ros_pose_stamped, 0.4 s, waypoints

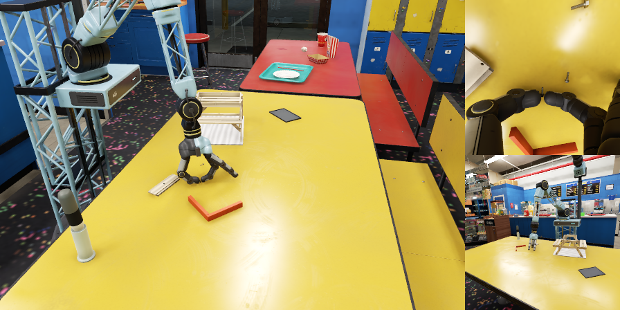R 553 -267 5, 12 -12 -99, 91 42 6, 4, tips 0 -15 158, 30 122 159, 0 13 160, -30 124 157. Base. Camera 826 -1326 729, -12 86 -49, 99 14 -1
pose: {position: {x: 0.5534, y: -0.2669, z: 0.0047}, orientation: {x: 0.540, y: 0.837, z: -0.020, w: 0.084}}
gripper: {position: 0.0038}
thumb: {thumb_x: 0.0000, thumb_y: -0.0145, thumb_z: 0.1577}
index: {index_x: 0.0303, index_y: 0.1220, index_z: 0.1595}
middle: {middle_x: 0.0000, middle_y: 0.0125, middle_z: 0.1598}
ring: {ring_x: -0.0303, ring_y: 0.1242, ring_z: 0.1568}
base: {forward: 0.0000, left: 0.0000, turn_left: 0.000}

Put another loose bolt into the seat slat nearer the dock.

pose: {position: {x: 0.5534, y: -0.2669, z: 0.0046}, orientation: {x: 0.540, y: 0.837, z: -0.020, w: 0.084}}
gripper: {position: 0.0000}
thumb: {thumb_x: 0.0000, thumb_y: -0.0134, thumb_z: 0.1575}
index: {index_x: 0.0303, index_y: 0.1240, index_z: 0.1574}
middle: {middle_x: 0.0000, middle_y: 0.0095, middle_z: 0.1596}
ring: {ring_x: -0.0303, ring_y: 0.1238, ring_z: 0.1577}
base: {forward: 0.0000, left: 0.0001, turn_left: 0.000}
